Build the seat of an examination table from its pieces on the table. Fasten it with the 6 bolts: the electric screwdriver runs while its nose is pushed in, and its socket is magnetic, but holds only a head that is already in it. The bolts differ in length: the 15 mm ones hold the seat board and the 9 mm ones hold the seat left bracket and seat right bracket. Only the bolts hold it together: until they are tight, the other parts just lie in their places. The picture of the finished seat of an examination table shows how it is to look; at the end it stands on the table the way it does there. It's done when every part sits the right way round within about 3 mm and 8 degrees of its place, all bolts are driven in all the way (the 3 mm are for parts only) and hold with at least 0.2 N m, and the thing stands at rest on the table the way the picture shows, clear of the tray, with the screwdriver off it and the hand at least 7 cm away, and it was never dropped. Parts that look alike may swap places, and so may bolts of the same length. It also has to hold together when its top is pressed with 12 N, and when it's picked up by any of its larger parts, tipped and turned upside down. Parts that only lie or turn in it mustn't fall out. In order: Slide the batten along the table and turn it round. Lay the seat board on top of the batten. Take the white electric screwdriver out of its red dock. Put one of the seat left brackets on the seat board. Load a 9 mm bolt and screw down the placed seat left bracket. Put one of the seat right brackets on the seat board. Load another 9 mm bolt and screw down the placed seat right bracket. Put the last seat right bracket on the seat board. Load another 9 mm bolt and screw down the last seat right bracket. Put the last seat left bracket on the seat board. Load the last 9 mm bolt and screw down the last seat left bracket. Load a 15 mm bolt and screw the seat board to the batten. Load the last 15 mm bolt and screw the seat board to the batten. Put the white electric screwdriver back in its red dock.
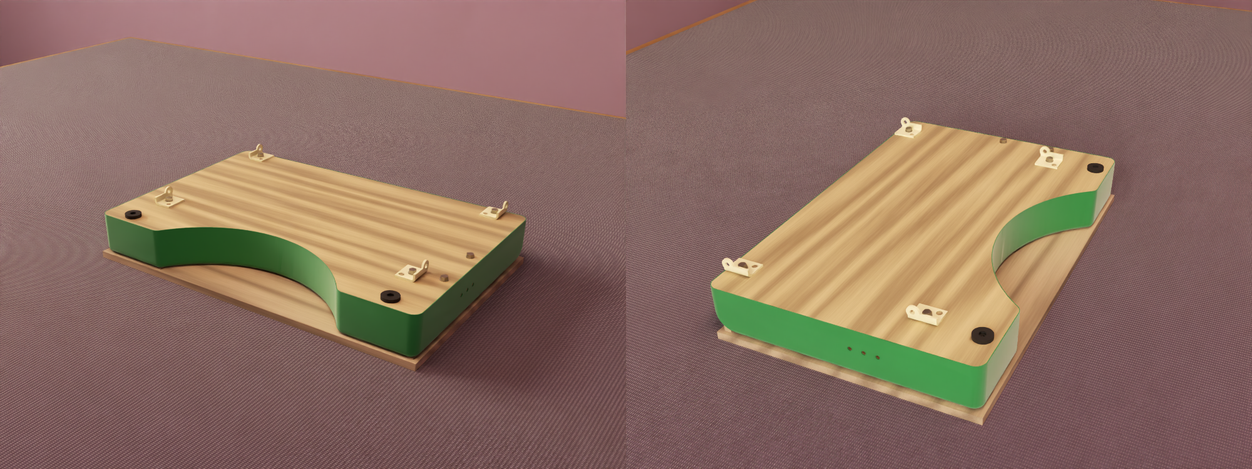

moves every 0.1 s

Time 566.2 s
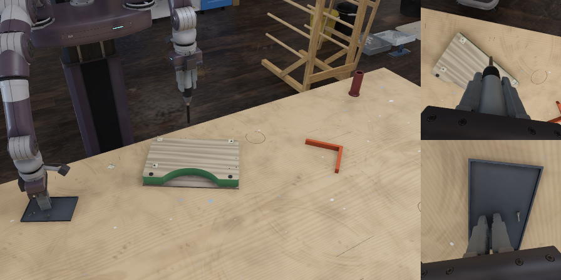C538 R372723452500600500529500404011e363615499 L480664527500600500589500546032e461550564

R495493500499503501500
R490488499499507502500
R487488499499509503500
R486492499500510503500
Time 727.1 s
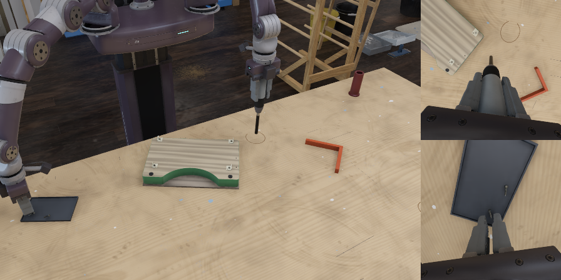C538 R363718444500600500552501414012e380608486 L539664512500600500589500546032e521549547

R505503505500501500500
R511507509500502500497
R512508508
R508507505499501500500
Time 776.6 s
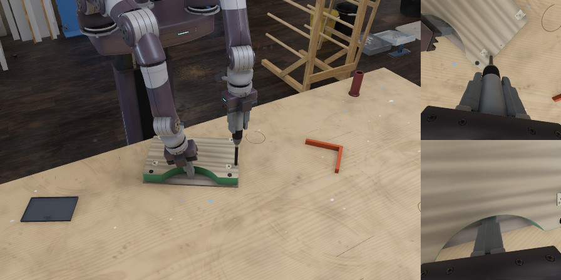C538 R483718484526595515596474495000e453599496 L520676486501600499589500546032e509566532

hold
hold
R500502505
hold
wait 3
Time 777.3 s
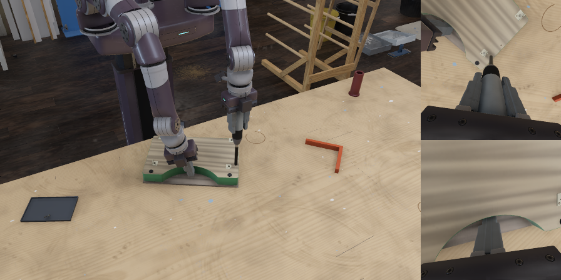C538 R483718484526595515597474495000e453599497 L520676486501600499589500546032e509566532

hold
hold
hold
hold
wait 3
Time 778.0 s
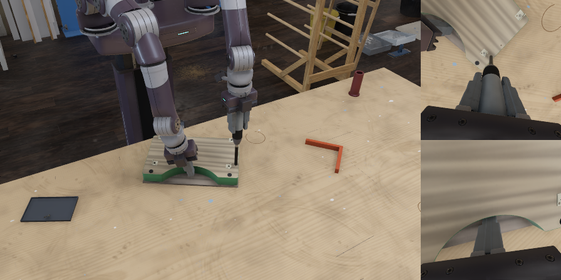C538 R483718484526595515597474495000e453599497 L520676486501600499589500546032e509566532

hold
hold
hold
L501501501
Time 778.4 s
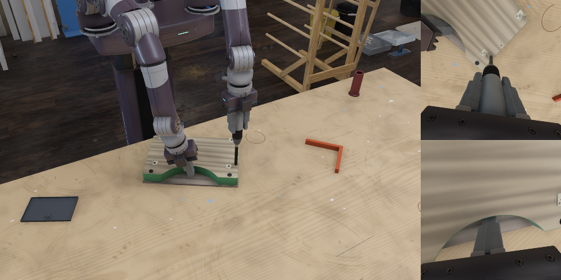C538 R483718484526595515597474495000e453599497 L520676486501600499589500546032e509566532

hold
hold
hold
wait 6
R500503504
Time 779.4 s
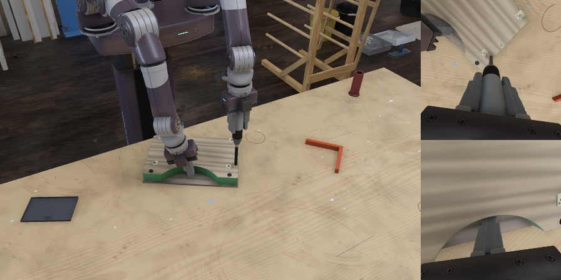C538 R483718484526595515597474495000e453599497 L520676486500600499589500546032e509566532

hold
hold
hold
hold
hold
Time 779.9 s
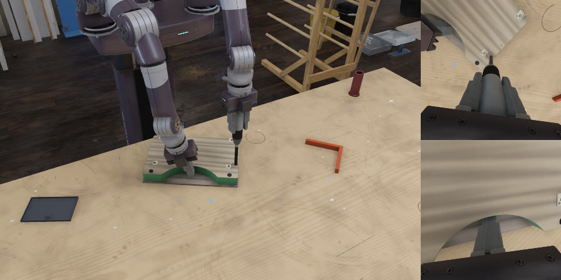C538 R483718484526595515596474495000e453599497 L520676486500600499589500546032e509566532

hold
hold
hold
hold
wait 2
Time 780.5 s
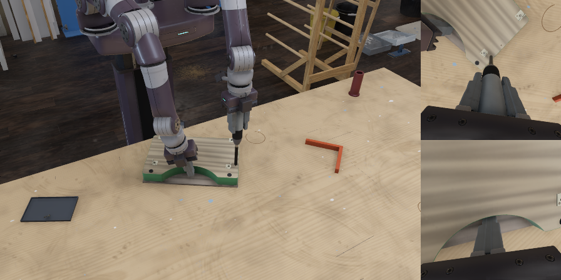C538 R483718484526595515596474495000e453599497 L520676486500600499589500546032e509566532

hold
hold
hold
hold
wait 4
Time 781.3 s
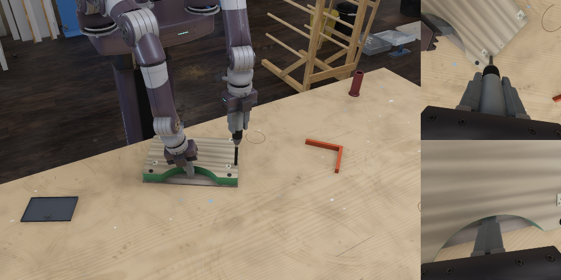C538 R483718484526595515597474495000e453599497 L520676486500600499589500546032e509566532

R500503504
hold
hold
hold
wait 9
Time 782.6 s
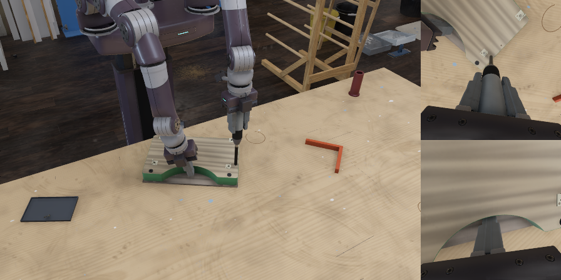C538 R483718484526595515597474495000e453599497 L520676486500600499589500546032e509566532

hold
hold
hold
hold
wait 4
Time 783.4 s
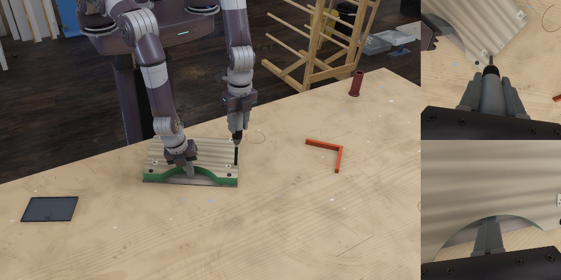C538 R483718484526595516597474495000e453599497 L520676487500600499589500546032e509566532

hold
hold
hold
hold
hold
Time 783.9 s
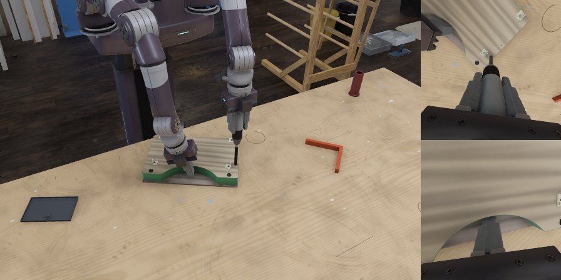C538 R483718484526595516597474495000e453599497 L520676486500600499589500546032e509566532

hold
hold
hold
hold
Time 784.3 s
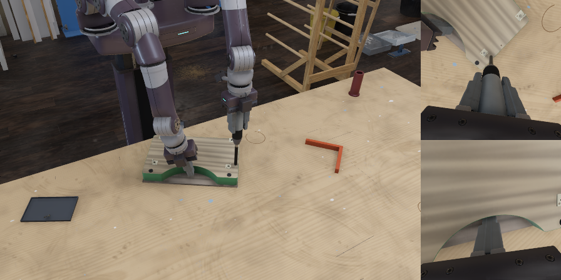C538 R483718484526595516597474495000e453599497 L520676487500600499589500546032e509566532

hold
hold
hold
hold
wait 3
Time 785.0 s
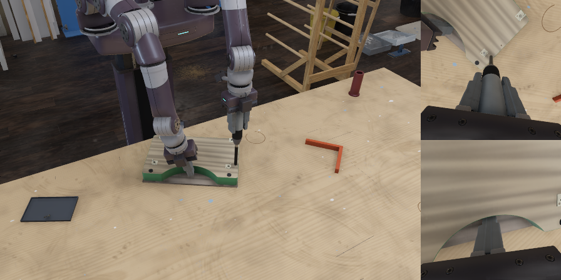C538 R483718484526595516597474495000e453599497 L520676487500600499589500546032e509566532

hold
hold
hold
hold
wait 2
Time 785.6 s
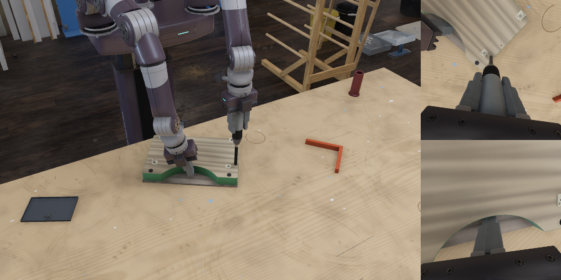C538 R483718484526595516597474495000e453599497 L520676487500600499589500546032e509566532

hold
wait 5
L501500501
L501499502
L501498503
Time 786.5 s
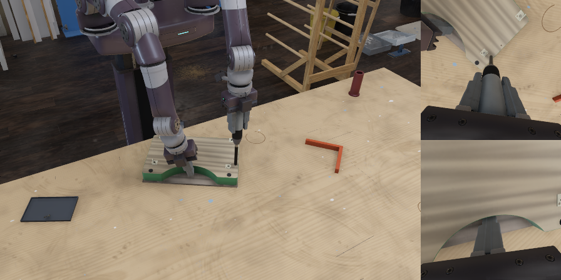C538 R483718484526595516597474495000e453599497 L520676487500600499589500546032e509566533

hold
hold
hold
L501499501
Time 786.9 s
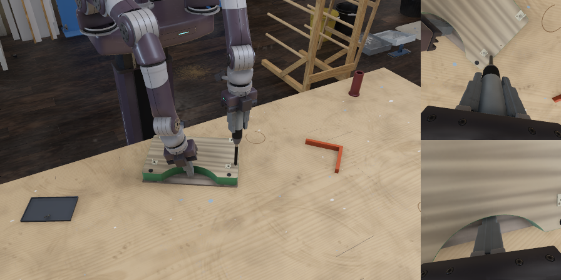C538 R483718484526595516597474495000e453599497 L520676487500600498589501546032e509566533

hold
hold
hold
R501503504
